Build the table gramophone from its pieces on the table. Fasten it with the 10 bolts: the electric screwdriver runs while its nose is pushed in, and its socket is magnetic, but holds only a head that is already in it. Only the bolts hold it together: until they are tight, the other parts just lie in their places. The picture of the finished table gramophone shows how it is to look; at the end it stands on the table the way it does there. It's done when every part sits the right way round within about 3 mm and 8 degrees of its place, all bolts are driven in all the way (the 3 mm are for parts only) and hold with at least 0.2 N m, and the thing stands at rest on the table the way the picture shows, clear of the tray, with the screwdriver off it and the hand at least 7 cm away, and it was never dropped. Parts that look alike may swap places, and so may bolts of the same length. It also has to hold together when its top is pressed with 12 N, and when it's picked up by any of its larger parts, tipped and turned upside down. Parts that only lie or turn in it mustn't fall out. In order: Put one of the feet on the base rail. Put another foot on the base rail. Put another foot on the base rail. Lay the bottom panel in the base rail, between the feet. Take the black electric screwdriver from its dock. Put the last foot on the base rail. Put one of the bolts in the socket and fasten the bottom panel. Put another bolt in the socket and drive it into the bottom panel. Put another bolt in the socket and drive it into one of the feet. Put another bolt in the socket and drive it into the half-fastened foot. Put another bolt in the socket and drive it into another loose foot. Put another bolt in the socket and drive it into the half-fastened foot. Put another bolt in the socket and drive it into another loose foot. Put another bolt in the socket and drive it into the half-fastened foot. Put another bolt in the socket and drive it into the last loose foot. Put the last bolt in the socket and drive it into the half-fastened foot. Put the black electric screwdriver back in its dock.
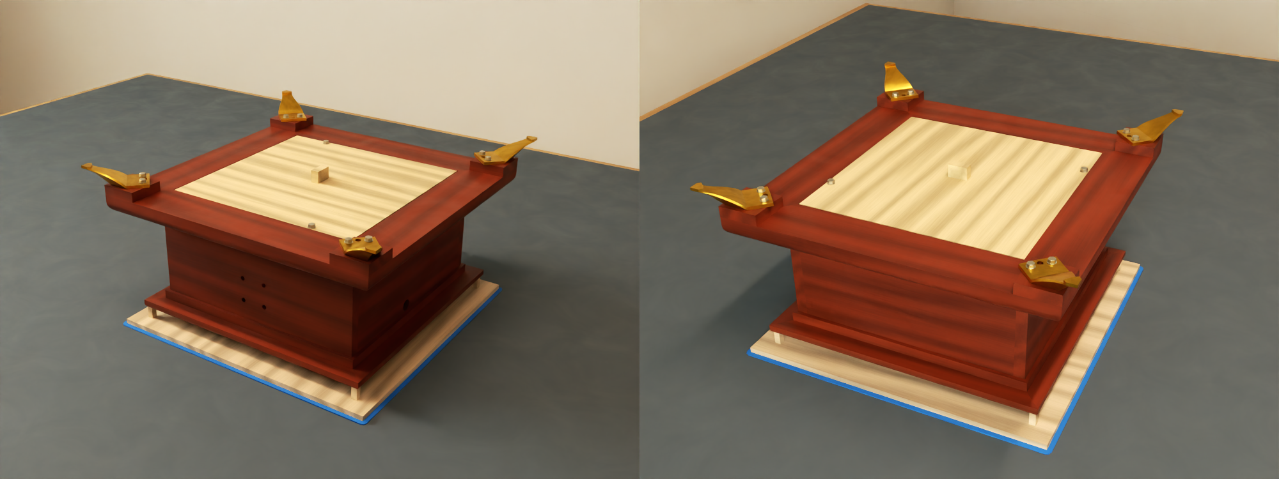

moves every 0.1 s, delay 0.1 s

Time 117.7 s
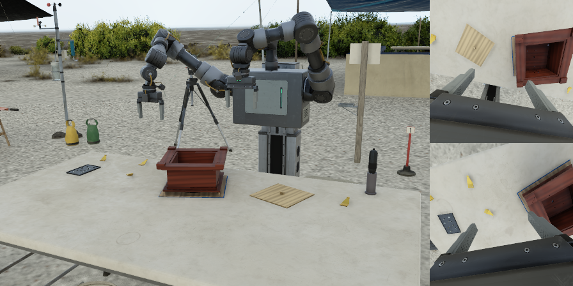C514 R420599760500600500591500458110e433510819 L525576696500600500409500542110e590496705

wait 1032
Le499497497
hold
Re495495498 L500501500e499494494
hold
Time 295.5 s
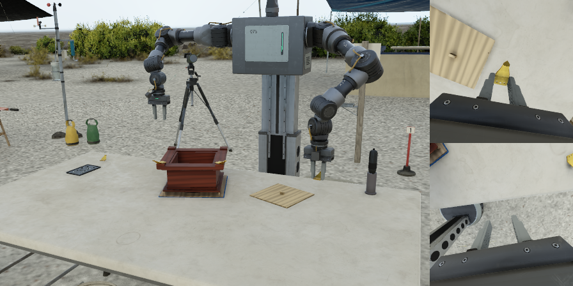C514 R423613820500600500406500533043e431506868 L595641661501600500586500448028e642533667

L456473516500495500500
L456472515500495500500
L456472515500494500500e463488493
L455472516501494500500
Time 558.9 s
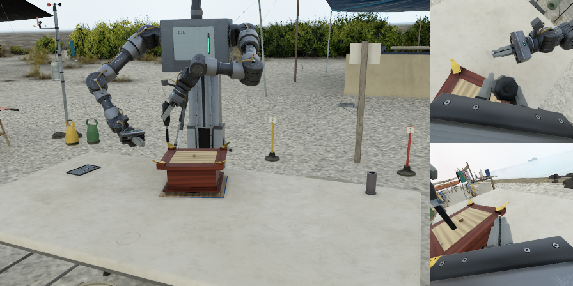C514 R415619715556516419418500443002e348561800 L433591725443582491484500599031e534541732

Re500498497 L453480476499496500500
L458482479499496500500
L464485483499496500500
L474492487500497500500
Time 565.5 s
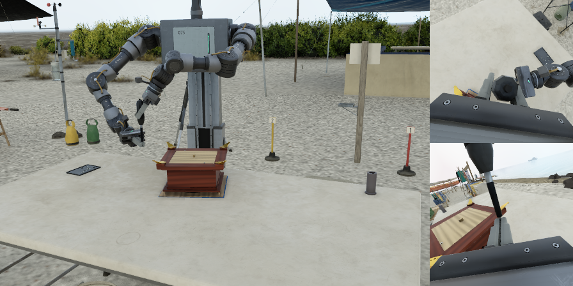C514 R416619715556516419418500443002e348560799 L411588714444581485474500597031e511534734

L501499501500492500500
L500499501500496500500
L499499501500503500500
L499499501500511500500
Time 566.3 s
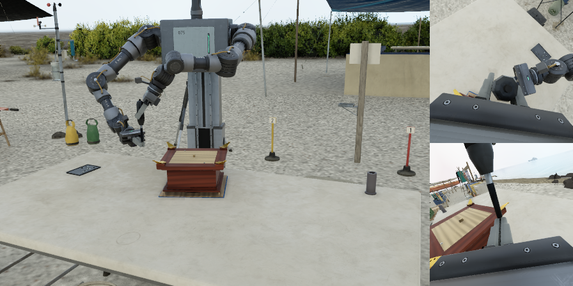C514 R416620715556516419418500443002e348560799 L411588714442581492486500599031e511533733

L501499499500490500500
L501499499499490500500
L501499500499494500500
hold
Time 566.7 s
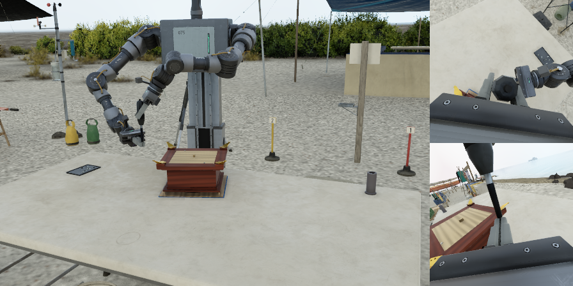C514 R416619715556516419418500443002e348560799 L411588714444581485475500597031e511534734

hold
hold
hold
R500499501
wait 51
R500500500500500500514
R500500500500500500510
hold
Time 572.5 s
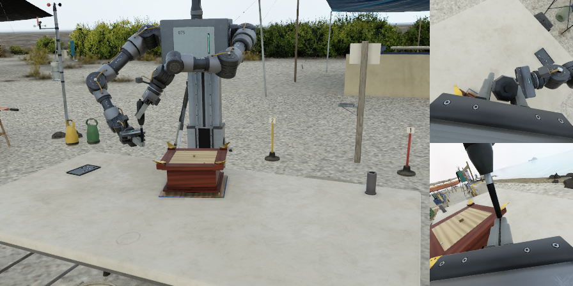C514 R416619715556516419418500443002e348560799 L411588714443581485475500597031e511534734

hold
R500500502
R497501505501500499500 L503496502500501500500
R493503509503500498500 L508492503500502499500
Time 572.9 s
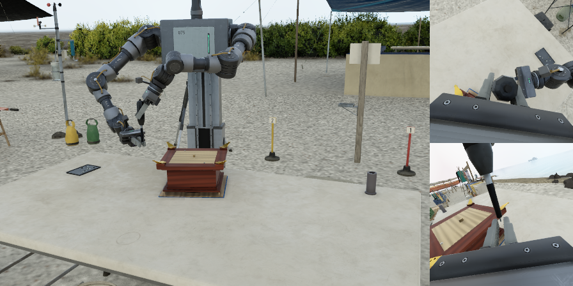C514 R415620715556516419418500443012e348560800 L411588714444581485475501597031e511534734

R486506514509502493500 L521490507500505499500
R480510518516504488500 L533491511501508498500e531495491
R475513518524507482500 L546494515501511498500
R474514516530510478497 L553496517500513498500
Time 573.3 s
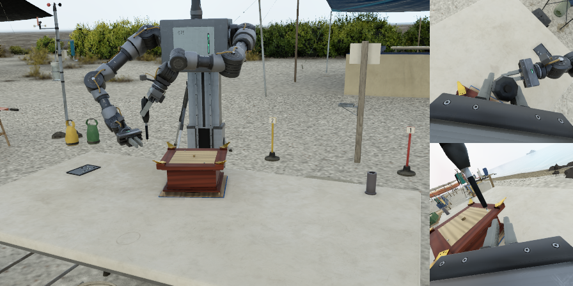C514 R409623721555522420417518448012e342558805 L420585717444582489482501598031e522533730

R472514515534513475506 L557499517500514498500
R471514515535514475500 L557500517501515498500
R471514516535516476500e483482511 L557501517501515499500
R470514516535518476500 L557501518501515499500
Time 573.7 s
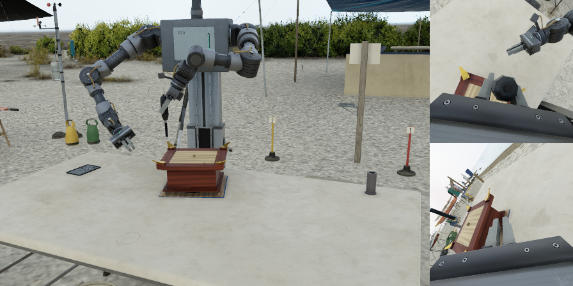C514 R398628727552539424425563481008e335552812 L443584723445584500501501600031e543534729

R471513514533520477500 L556501518501514499500
R471513513532522478500 L555499519501514500500
R470513514532524479500 L555499519501515500500e550495511
R470514515532526480500 L556500518501515500500e551487512
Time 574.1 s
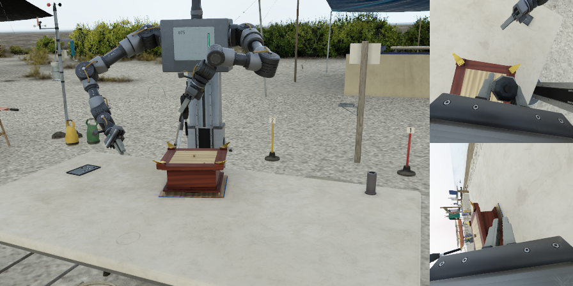C514 R386634733547556431451581532008e331547816 L465585730447584511520500598031e563534732

R471513515531528481500 L556501517501515501500e551482513
R471513515531529482500 L555501516501515501500
R470513515530530483500 L554502516501515501500
R469513515528532484500 L550504515501514502500
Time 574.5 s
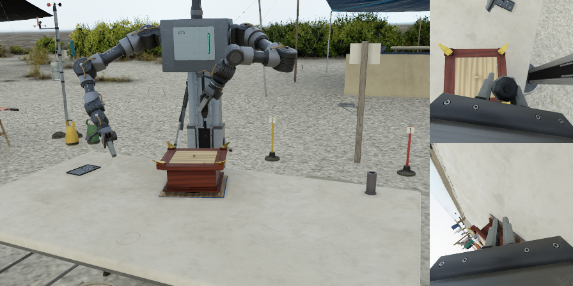C514 R375639739540571442493565576008e328543818 L486585736449583522539500592031e582529738

R470514515527534485500e497493500 L541511513501513502500
R470513516527535487500 L530517510501512502500
R470512516526535488500 L517521506501509501500
R468513516525537490500 L507521502500506501500
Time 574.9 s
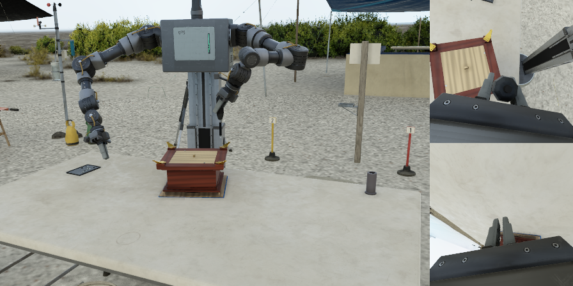C514 R363644745531583454542531585008e327541819 L501590741451582532555500584031e590530744

R469513516523538491500 L502517500
R469513516522539493500 L501514501
R470512517521540494500 L501510501
R471511517520540496500 L501506502
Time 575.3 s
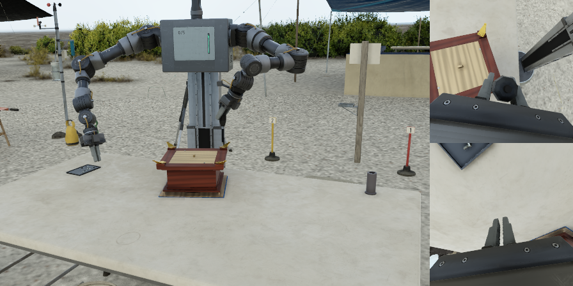C514 R351650752522592468583500556008e328542818 L502597741452581533558501582031e590533744

R470512516519542497500
R470513515518542499500e506505489 L500500500
R470512515517542501500
R470510515516542503500
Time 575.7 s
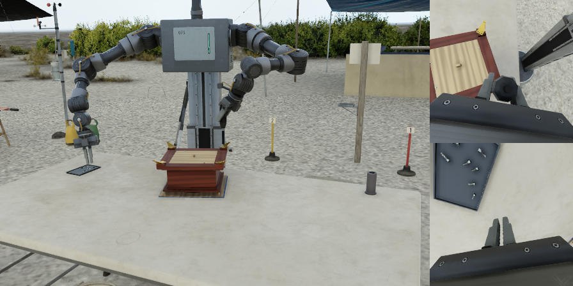C514 R339655758511598483599489501008e330544815 L503598741452581533557501582031e590534745

R473511515513539504500
R476513514511535504500
R483516511508525504500
R490518507505516503500
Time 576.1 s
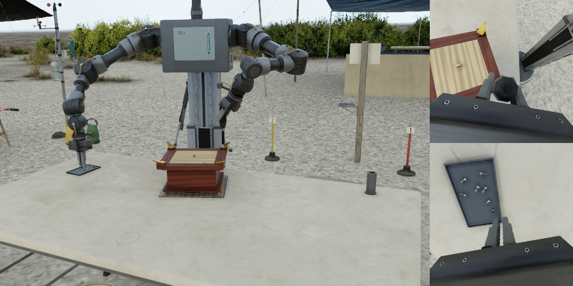C514 R328659764502600497587497450008e334549811 L502598741452581533557501582031e590533744

R496515503
R499511500
hold
R500502500
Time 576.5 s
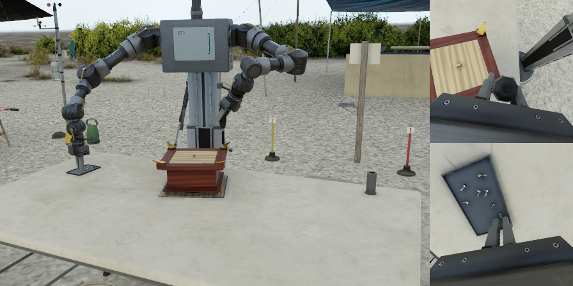C514 R327665765500600500582500442008e337553808 L502598741452581533557501582031e590533744

R499500501
hold
hold
hold
hold
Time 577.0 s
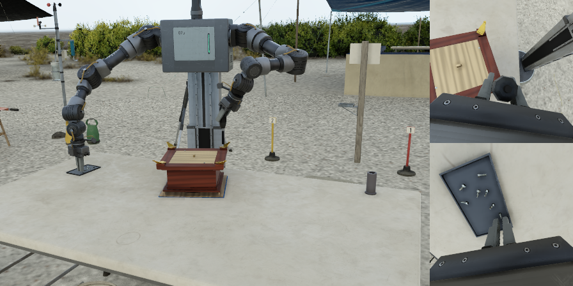C514 R327665765500600500582500443008e337553808 L502598741452581533557501582031e590533744

hold
hold
hold
hold
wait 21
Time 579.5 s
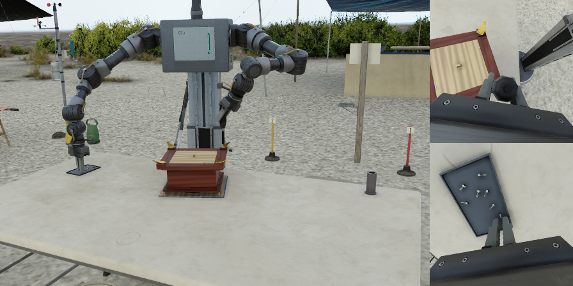C514 R327665765500600500582500443008e337553808 L502598741452581533557501582031e590533744

hold
hold
hold
hold
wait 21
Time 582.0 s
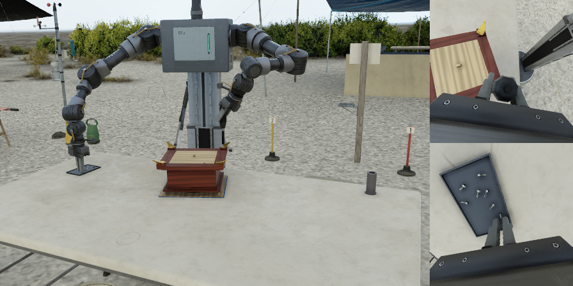C514 R327665765500600500582500443008e337553808 L502598741452581533557501582031e590533744

hold
hold
hold
hold
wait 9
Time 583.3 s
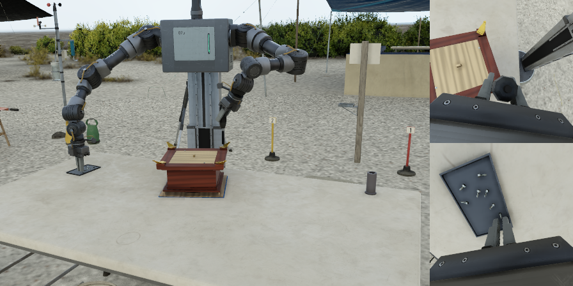C514 R327665765500600500582500443008e337553808 L502598741452581533557501582031e590533744

hold
hold
hold
hold
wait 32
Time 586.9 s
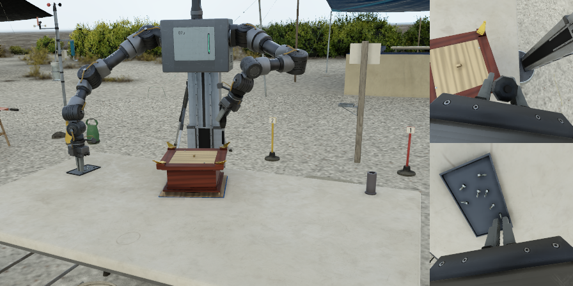C514 R327665765500600500582500443008e337553808 L502598741452581533557501582031e590533744

hold
hold
hold
hold
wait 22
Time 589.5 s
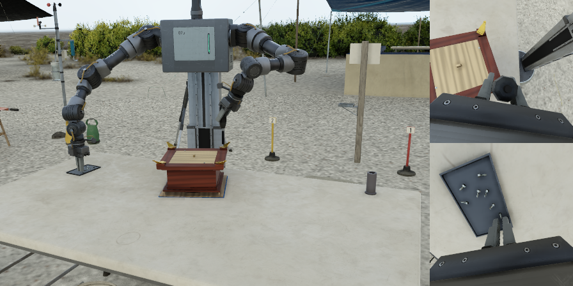C514 R327665765500600500582500443008e337553808 L502598741452581533557501582031e590533744

hold
hold
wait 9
R500502501500501500500 L501500500
R500504501 L501502500501500500500
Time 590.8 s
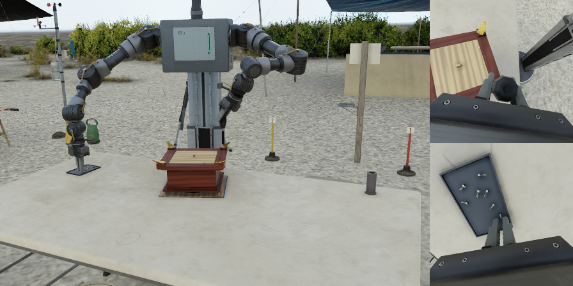C514 R327665765500600500582500442008e337553808 L502598741452581533557501582031e590533745

R500506501 L500502500
R500507500 L499502500
R500506500 L499501499
R501504500 L500501499
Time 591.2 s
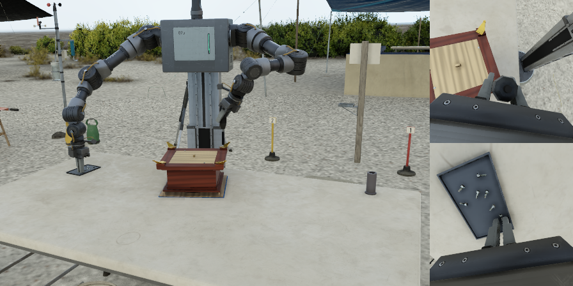C514 R327668766500600500581500442008e339555807 L502600741452581534558500582031e589534744

R500502500
R500502500500500500492 L502500501
L502500502
L501501502
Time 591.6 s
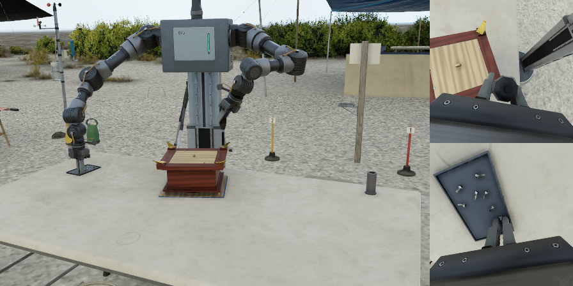C514 R327668766500600500581500442008e339555807 L503600741452581534558500582031e590534745

L499500501
L497499500
L498499499
L499499498
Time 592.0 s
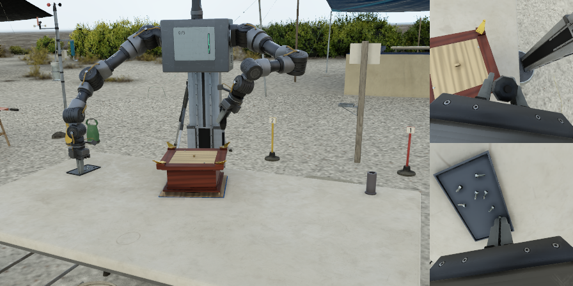C514 R327668766500600500581500442002e339555807 L502600741452581534557500582031e589534744

L501499499
L501499501
hold
hold
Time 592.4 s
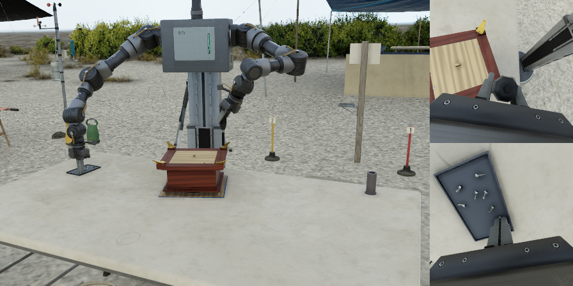C514 R327668766500600500581500442002e339555807 L503600741452581534557500582031e590534745

hold
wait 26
R501499500 L500501500
R502494499499499500500 L500503500
R505487498498494499500 L500505500
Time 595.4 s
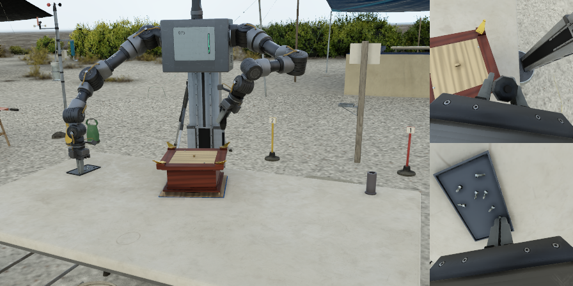C514 R327668766500600500581500442002e338554808 L503601741452581534557500582031e590535745

R510481494496486498500 L500505500
R517480490493476496500e485482509 L500504500
R524483486490467496500 L500505500
R529486485487461496500 L500505500
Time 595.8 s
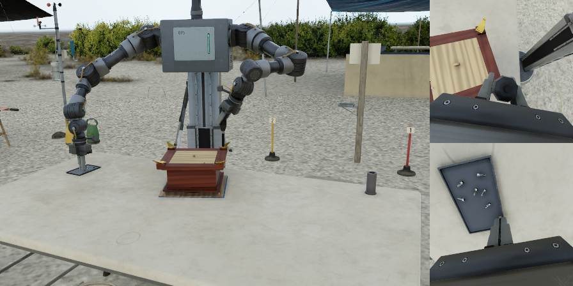C514 R332661763504600493593494463002e333548812 L503602741452581534557500582031e589535745

R531487483485459497500 L501505500
R531487483484459499500
R532487483483459500500
R533487482482459502500
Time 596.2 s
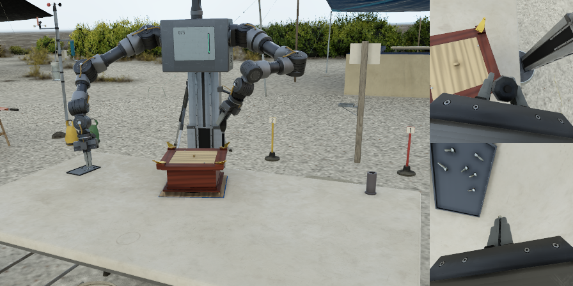C514 R344656756514597478597490520002e330545815 L503602741452581534558500582031e589536745

R531487482481460504500e496493502 L501504500
R531487481479461505500 L501504500500500499500
R530486482478462506500
R530486483477462508500 L501504501
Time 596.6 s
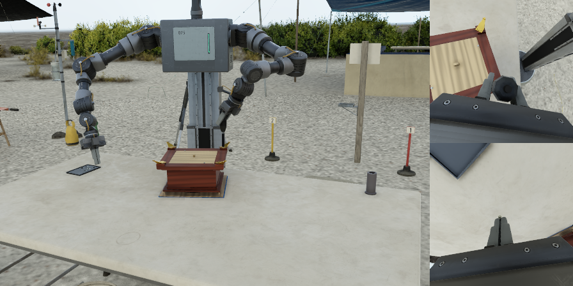C514 R356651748525590464572508569002e329543816 L503603741452581534558500582031e589536745

R530485483476463510500
R531485483475465511500 L501505501
R531485483474466513500
R531485483474467514500e503502494
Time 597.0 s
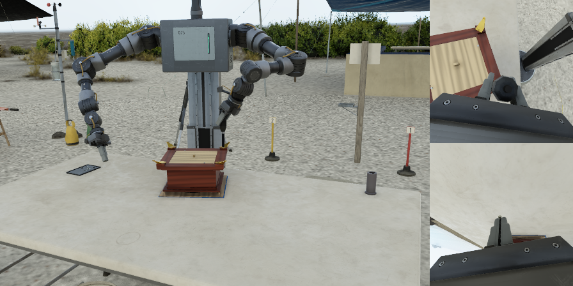C514 R368645742534580450528542586002e329544816 L502603741452581533558500582031e589536745

R531485483473468515500 L501505500
R530485482472470516500
R530486483471471517500
R530485483470472518500
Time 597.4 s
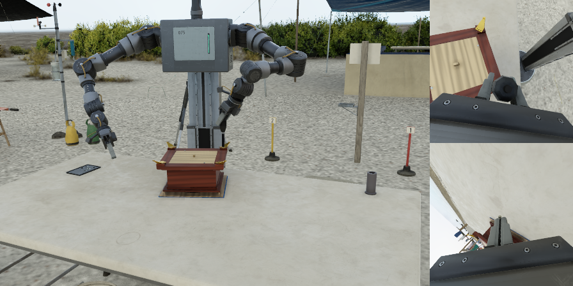C514 R380639735542567439481572567002e331545813 L502603741452581534558500582031e589536745

R531484484469474519500
R531483484468476521500e509509489
R531483484467478522500
R530483483467479522500
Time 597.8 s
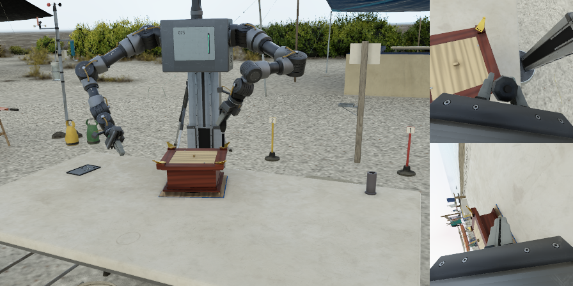C514 R392632728548552430442579520002e334549809 L502603741452581533558500582031e589536745

R530485484467481523500
R529486484466483524500
R529486484465485525500
R528485484466487524500e521514483
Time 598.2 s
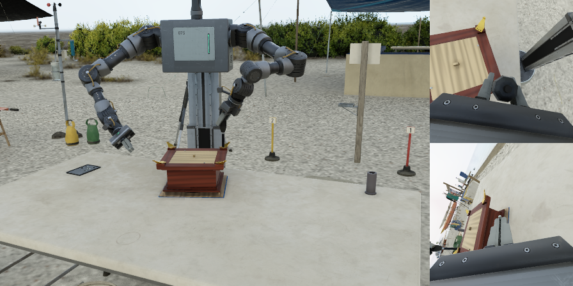C514 R404626722553535423421554470002e340555804 L502603741452581534558500582031e589536745

R527486485467489524500
R524487487472491521500 L501505500
R518490491479495515500
R511493495487497509500
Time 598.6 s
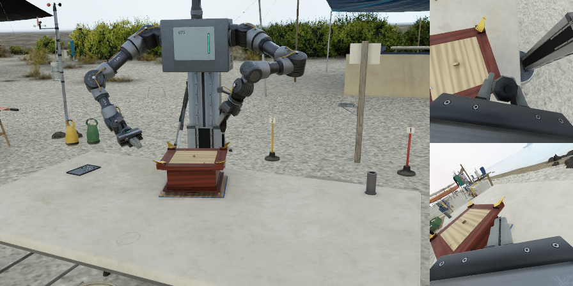C514 R414621716556519419417510445002e348559799 L503603741452581534558500582031e589536745

R505497498494499504500
hold
R500500500500500500500
L501505500
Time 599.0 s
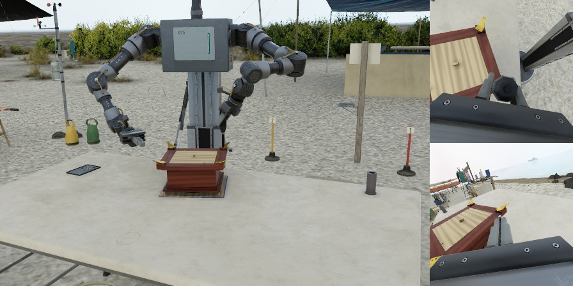C514 R416619715556516419418500443002e349560798 L502603741452581534558500582031e589536745

hold
hold
hold
hold
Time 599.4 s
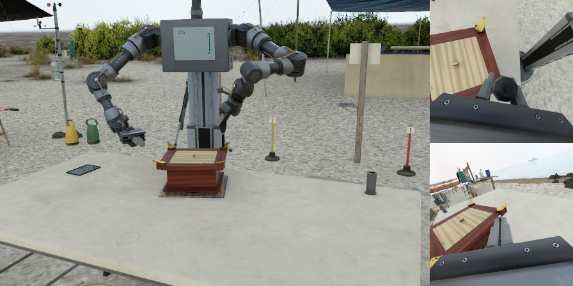C514 R416619715556516419418500443002e349560798 L503603741452581534558500582031e589536745

hold
hold
hold
hold
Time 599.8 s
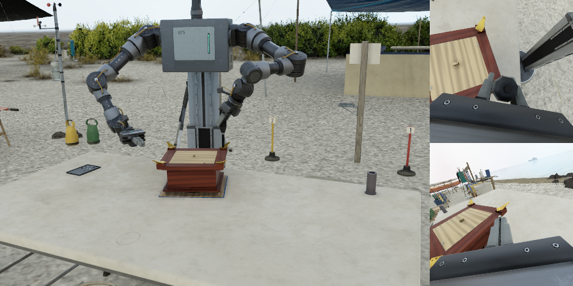C514 R416619715556516419418500443002e349560798 L502604741452581534558500582031e589536745

hold
hold
hold
hold
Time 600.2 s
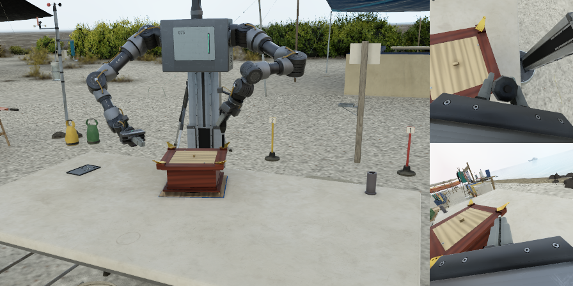C514 R416619715556516419418500443002e349560798 L502604741452581534557500582031e589536745

hold
hold
hold
L501503501
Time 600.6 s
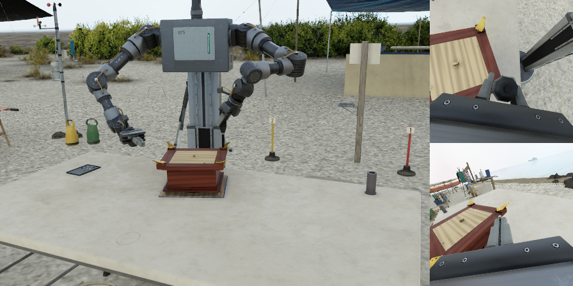C514 R416619715556516419418500443002e349560798 L502604741452581534557500582031e589536745

L500501500
L500498500
L500495500
L501493500
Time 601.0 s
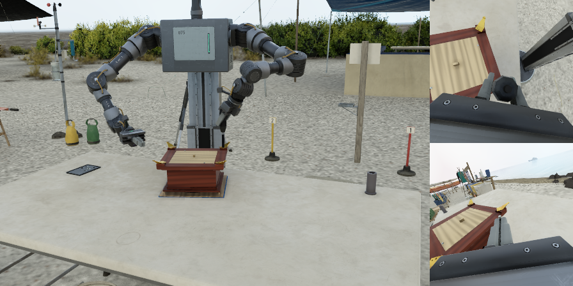C514 R416619715556516419418500443002e348560798 L502603741453581534557500582031e589536745

L501490500
R500500500 L501489500
L500493501
L500496501
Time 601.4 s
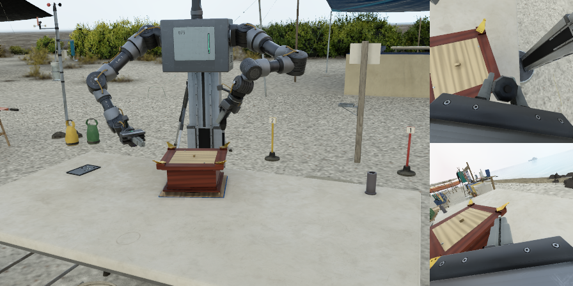C514 R416620715556516419418500443002e349560798 L503600741453581534557500582031e589534744

hold
hold
hold
hold
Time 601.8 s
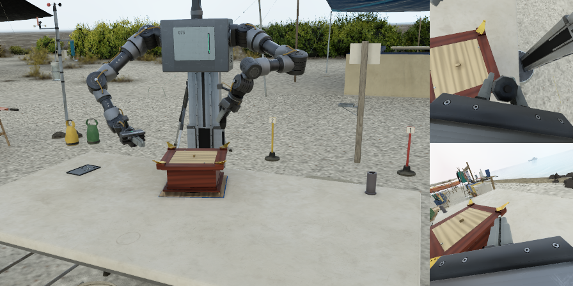C514 R416620715556516419418500443002e349560798 L503599741453581534558500582031e589534744

hold
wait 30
L500498500
L500493500
L499486501500499500500
